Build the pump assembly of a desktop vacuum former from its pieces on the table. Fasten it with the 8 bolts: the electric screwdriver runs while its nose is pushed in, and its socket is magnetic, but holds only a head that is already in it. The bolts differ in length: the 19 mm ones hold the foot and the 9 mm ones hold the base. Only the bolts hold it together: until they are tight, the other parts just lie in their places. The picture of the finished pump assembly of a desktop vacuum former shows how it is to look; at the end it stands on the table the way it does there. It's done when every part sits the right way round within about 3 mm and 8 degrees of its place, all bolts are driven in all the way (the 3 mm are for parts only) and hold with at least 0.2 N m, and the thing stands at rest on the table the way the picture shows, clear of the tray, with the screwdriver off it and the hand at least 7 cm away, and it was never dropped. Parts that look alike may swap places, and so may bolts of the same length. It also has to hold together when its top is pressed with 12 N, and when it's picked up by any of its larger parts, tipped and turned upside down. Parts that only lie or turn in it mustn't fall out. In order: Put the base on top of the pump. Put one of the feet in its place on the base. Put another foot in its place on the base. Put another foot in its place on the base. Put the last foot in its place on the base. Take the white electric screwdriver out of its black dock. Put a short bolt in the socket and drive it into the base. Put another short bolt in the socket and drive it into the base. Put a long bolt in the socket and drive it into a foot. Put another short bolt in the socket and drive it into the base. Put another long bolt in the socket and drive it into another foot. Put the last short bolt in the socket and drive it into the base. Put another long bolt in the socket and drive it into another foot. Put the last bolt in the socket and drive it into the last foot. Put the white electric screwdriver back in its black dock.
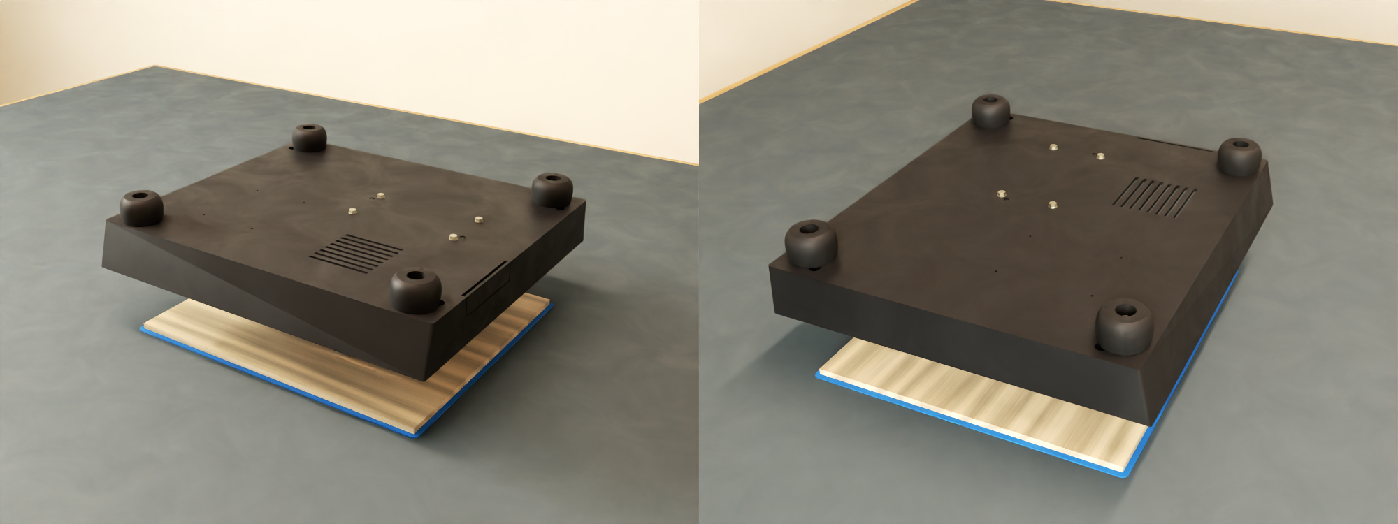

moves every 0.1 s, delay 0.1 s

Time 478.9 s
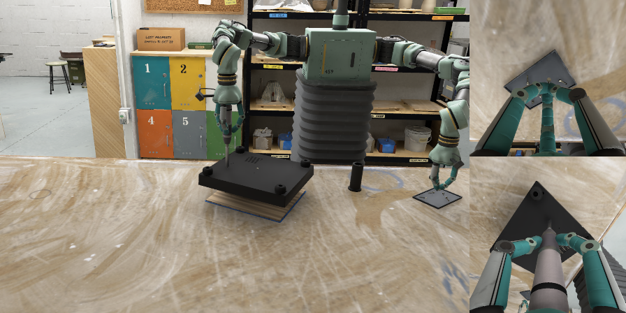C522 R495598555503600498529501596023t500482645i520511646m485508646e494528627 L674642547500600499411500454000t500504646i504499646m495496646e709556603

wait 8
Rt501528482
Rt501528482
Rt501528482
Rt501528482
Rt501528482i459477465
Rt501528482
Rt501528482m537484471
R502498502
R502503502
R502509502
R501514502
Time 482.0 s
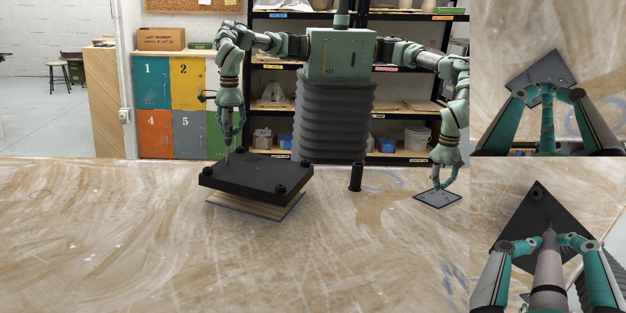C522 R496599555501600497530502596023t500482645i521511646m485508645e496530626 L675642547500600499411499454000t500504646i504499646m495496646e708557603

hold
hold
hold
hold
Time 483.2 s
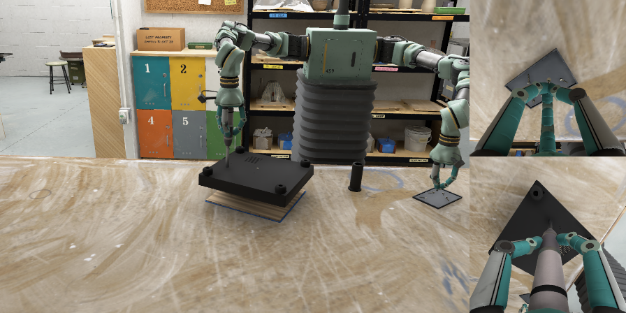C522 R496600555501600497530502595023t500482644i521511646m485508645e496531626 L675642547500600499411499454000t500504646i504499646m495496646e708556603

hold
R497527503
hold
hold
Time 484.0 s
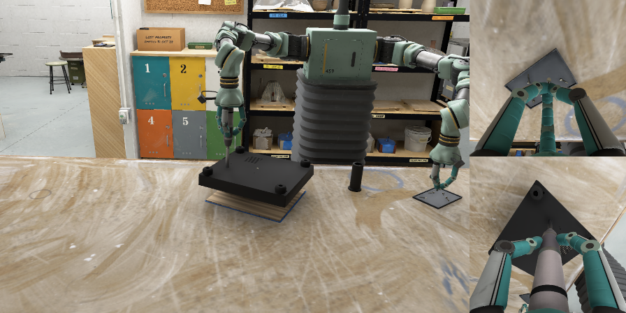C522 R496600555501600497530502596023t500482644i521511646m485508645e496531625 L675642547500600499411499454000t500504646i504499646m495496646e708557603

hold
R497527503
hold
hold
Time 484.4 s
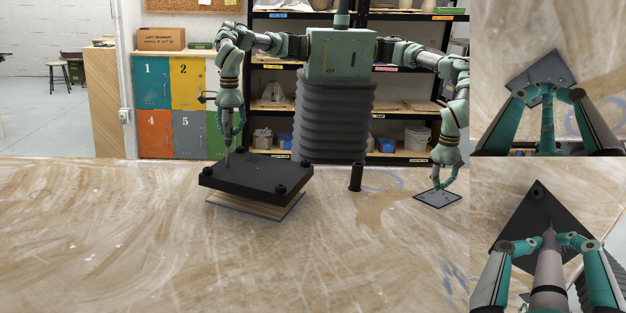C522 R496600554501600497529502596023t500483644i522511646m486508645e496531625 L675642547500600499411499454000t500504646i504499646m495496646e708557603

hold
hold
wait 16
R497526503
R497522503
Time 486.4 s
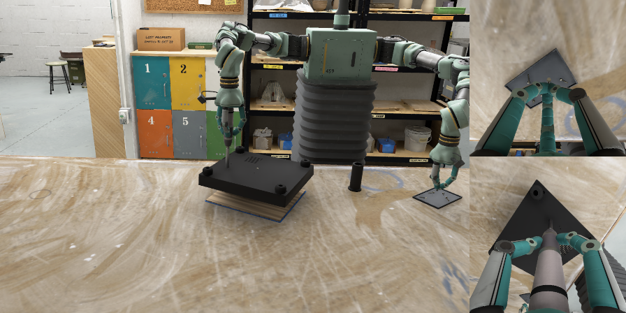C522 R496600555501600497530502596023t500483644i522511646m486508645e496531625 L675642547500600499411499454000t500504646i504499646m495496646e708556603

R497517503
R497509503
R497502503
R498494503
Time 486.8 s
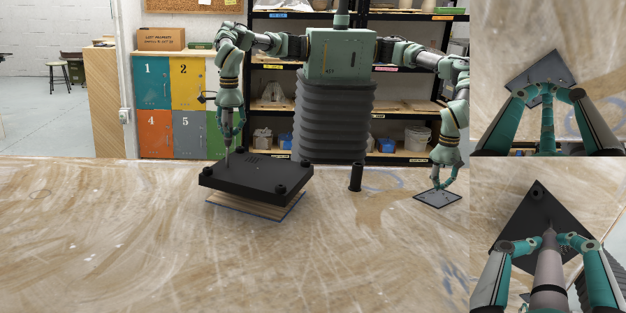C522 R496600554501600498529502596023t500482644i521511646m486508645e496530626 L675642547500600499411499454000t500504646i504499646m495496646e708557603

R498486504
R499476504i459477468
R500471504
R502468503
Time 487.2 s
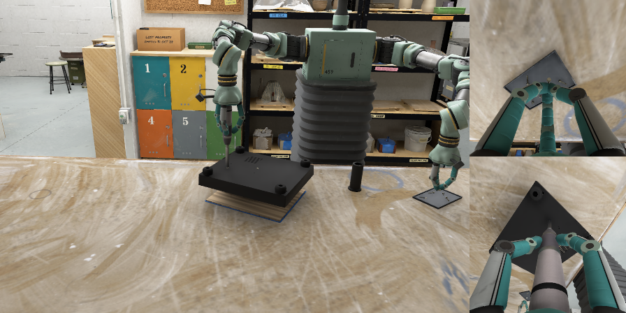C522 R495597554502600498529501596023t500482645i520512646m485507645e495529627 L674642546500600499411500454000t500504646i504499646m495496646e709556603

R502477503
R502487502
hold
Ri461476469
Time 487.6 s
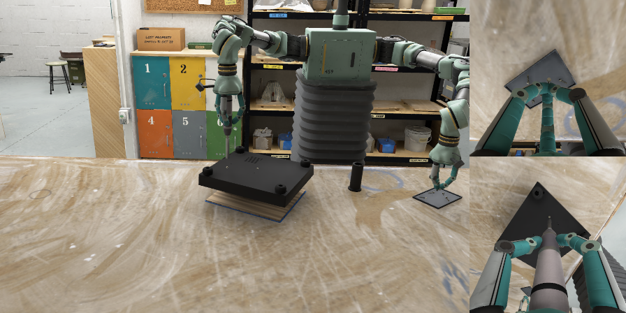C522 R496590555502600498529501596023t500482645i520512646m485507645e495525628 L675642547500600499411499454000t500504646i504499646m495496646e709556603

hold
Rm537482468
hold
hold
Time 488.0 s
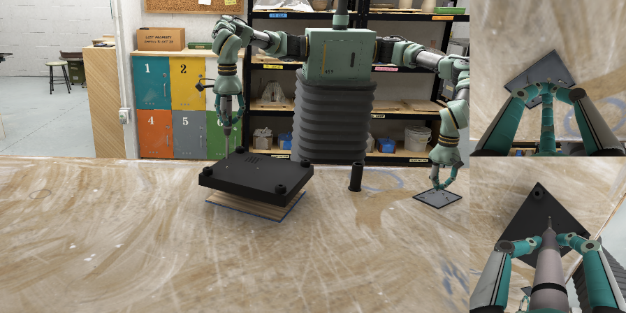C522 R495590555502600498529501596023t500482645i521511646m485507645e495525628 L674642547500600499411500454000t500504646i504499646m495496646e709556603

Ri460476468
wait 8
Ri461476468m537482468
hold
hold
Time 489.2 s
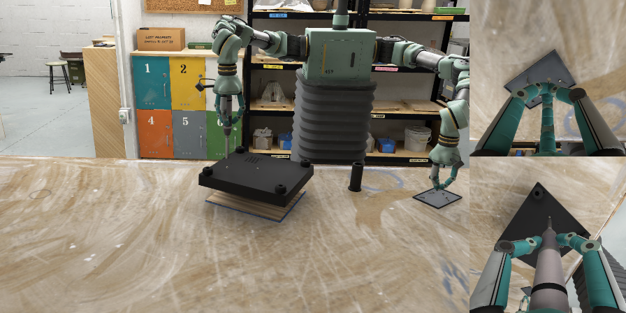C522 R495590555502600498529501596023t500482645i521511646m485507645e495525628 L674642547500600499411500454000t500504646i504499646m495496646e709556603

hold
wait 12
Rm537483468
hold
hold
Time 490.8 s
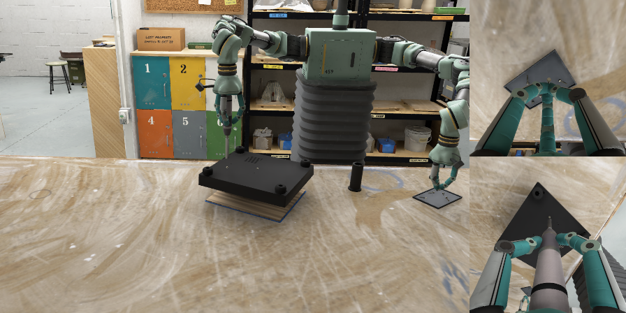C522 R495590555502600498529501596023t500482645i521511646m485508645e495525628 L674642547500600499411500454000t500504646i504499646m495496646e709556603

hold
hold
hold
hold
hold
hold
hold
hold
hold
hold
hold
hold
Rm537482468
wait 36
Rm536481468
hold
hold
Ri460477469
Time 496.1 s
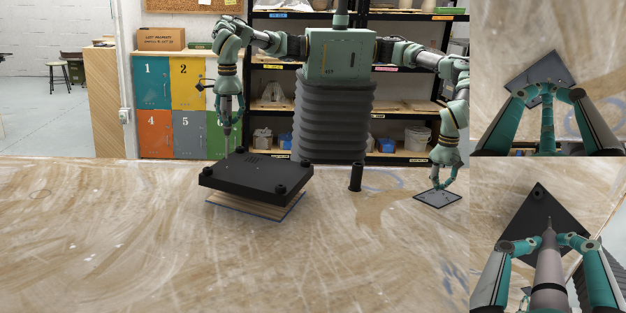C522 R495590555502600498529501596023t500482645i521511646m485508645e495525628 L674642547500600499411500454000t500504646i504499646m495496646e709556603

hold
hold
Rm537482468
hold
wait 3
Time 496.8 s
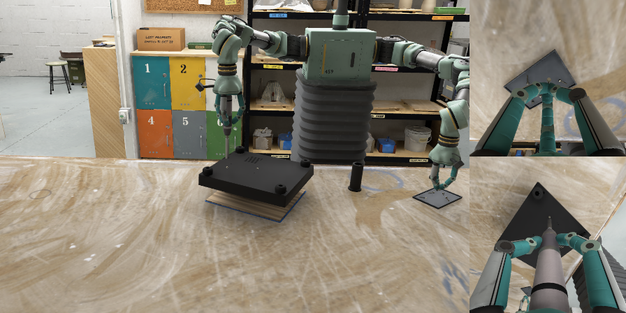C522 R495590555502600498529501596023t500482645i521511646m485507645e495525628 L674642547500600499411500454000t500504646i504499646m495496646e709556603

Ri461476468
hold
hold
Rt499529481
Rt499529481
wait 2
R504498503500500499500 L498498505500502501500
R507498505501499498500 L494498510500505501500
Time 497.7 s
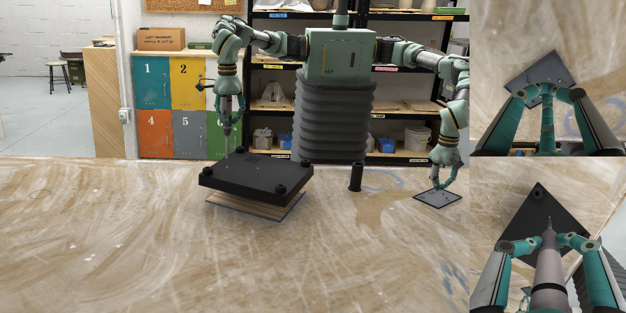C522 R495590555502600498529501596023t500482645i521511646m485508645e495525628 L674642547500600499411500454000t500504646i504499646m495496646e709556603

R514500508501497495500 L486496521499511502500
R521501511502495492500 L478494531498517503500
R531503515503492488500 L469492543498523505500
R539505518504490485500 L462491552497528506500
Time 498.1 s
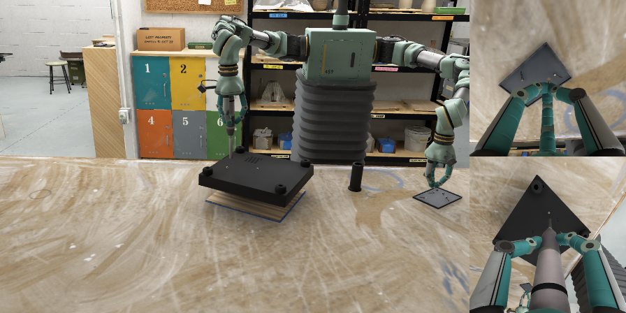C522 R499591556507600499527499596023t500482645i521511646m485508645e494525629 L671642551498600498407498462000t500504646i504499646m495496646e712555604

R544506521504489482500t499529481 L457491556497531506500
R548508522503488481500t499529481 L453491556496532506500
R550508523503488480500t499529481 L448491552496532506500
R551509523502488479500t499529481 L444492549495531506500
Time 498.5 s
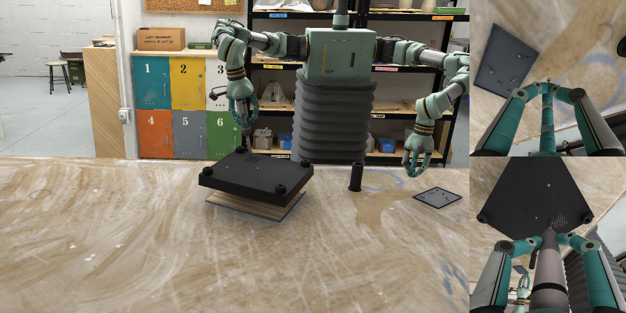C522 R512593562524597505515491598023t500482645i521511646m485508645e492528630 L658639568491600496401491494000t500504646i504499646m495496646e716553607

R551509524502488479500 L439492542495529505500
R551510524501488478500 L436492536495527505500
R551509524501489478500 L433492531495526505500
R551509524500489478500 L431491528494525504500
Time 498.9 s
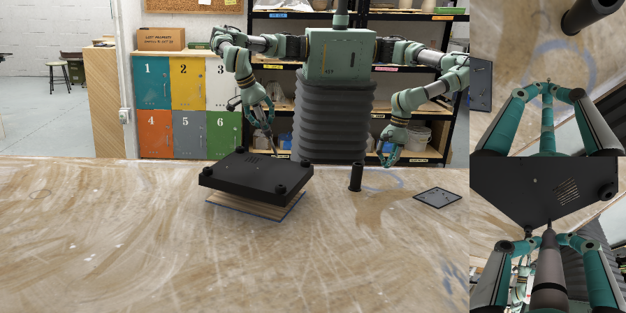C522 R529597569544589512499487599023t500482645i521511646m486508645e489534632 L639637582485599495404486526000t500504646i504499646m495496646e711553604

R551509524499490478500 L430492526494525504500e446499479
R551509524499490477500 L430492525493524504500
R550509523498491478500m536482469 L436493523494522504500
R548510521498492480500 L444495521494520503500
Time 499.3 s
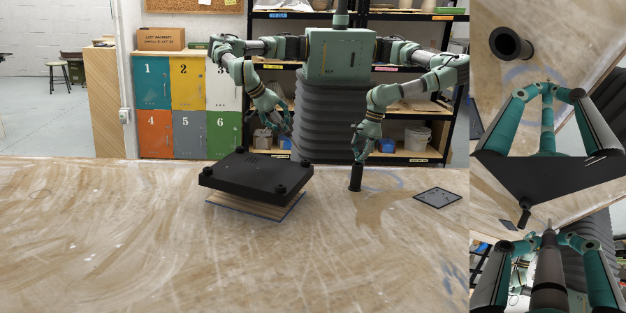C522 R546600576562576518485490598023t500482645i521510646m486508645e487542633 L617635590479598494416485552000t500504646i504499646m495496646e695553597

R542510518498495484500i460477469 L458496516495515503500
R534511514499497489500 L471496511497511502500
R525510511 L484497507
R517507507 L492498504499503501500
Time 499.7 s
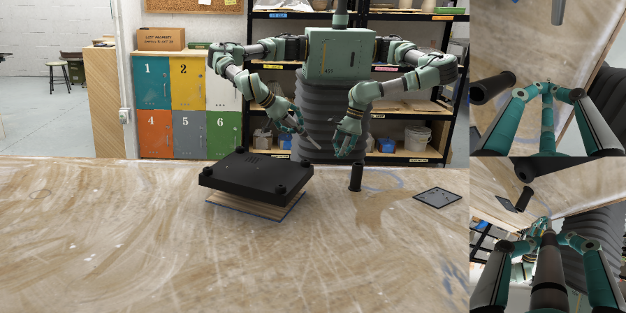C522 R560604582574563521476495597023t500482645i521510646m486508645e487550633 L601633595475596493428486568000t500504646i504499646m495496646e681553594

R510504505
hold
L501498501
Ri459477468
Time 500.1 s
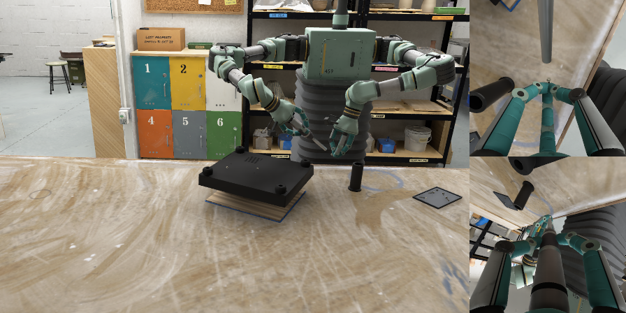C522 R564606584576562522476496597023t500482645i521510646m486508645e488552633 L599633596474596493430486570000t500504646i504499646m495496646e680553594

hold
hold
L501499501
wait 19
Rm537483469
hold
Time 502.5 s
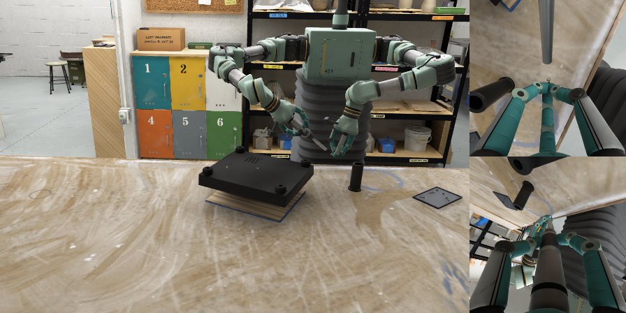C522 R564606584576562522476496597023t500482645i521511646m486508645e488552633 L599633596474596493430486570000t500504646i504499646m495496646e680553594

hold
hold
hold
Rm536482469
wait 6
R502498502
R504500503
R508502505499500500500
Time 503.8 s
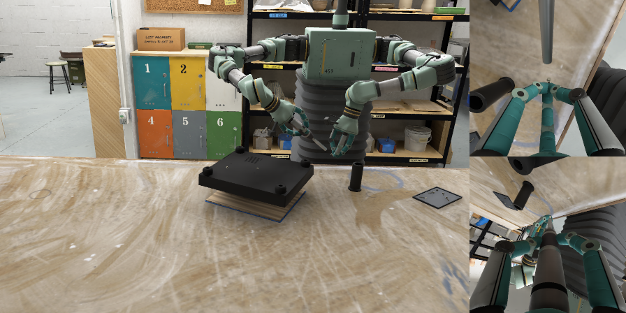C522 R564606584576562522476496597023t500482645i521511646m486508645e488552633 L599633596474596493430486570000t500504646i504499646m495496646e680553594

R512506508498500501500
R515508510498501501500
R514508509
R511506506
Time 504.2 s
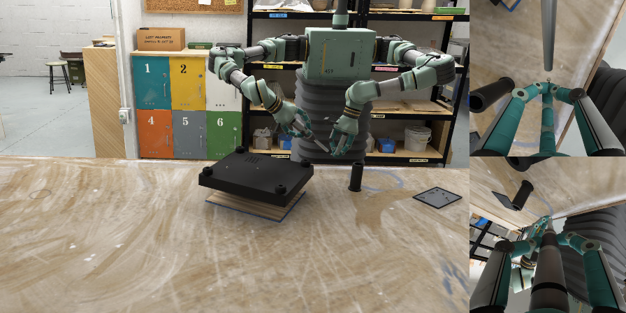C522 R567608585575562521476497597023t500482645i521511646m486508645e487553633 L599633596474596493430486570000t500504646i504499646m495496646e680553594

R507503504
L501498501
hold
hold
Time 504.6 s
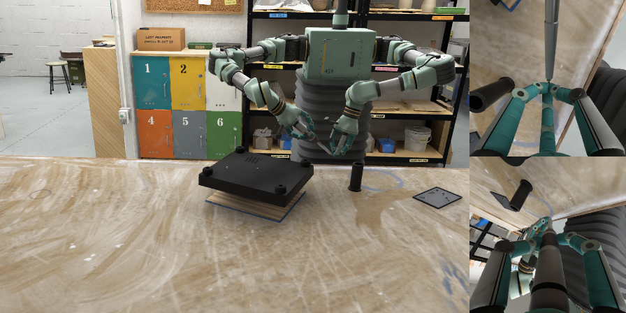C522 R569610587575563520477498597023t500482645i521511646m486508645e488554633 L599633596474596493430486570000t500504646i504499646m495496646e680553594

hold
hold
R501498501
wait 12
Ri459478468
hold
hold
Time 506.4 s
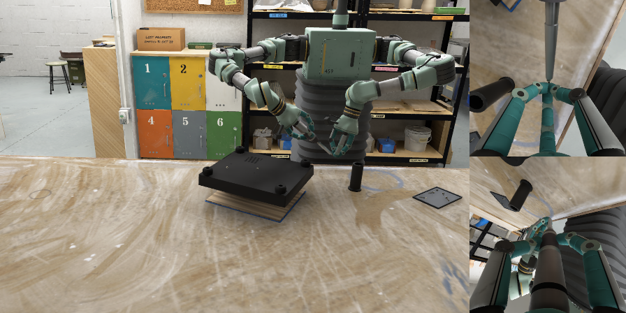C522 R569610587575563520477498597023t500482645i521511646m486508645e488554633 L599633596474596493430486570000t500504646i504499646m495496646e680553594

Ri459477468
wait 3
R502499501
R504499501
hold
R504499502t500529482
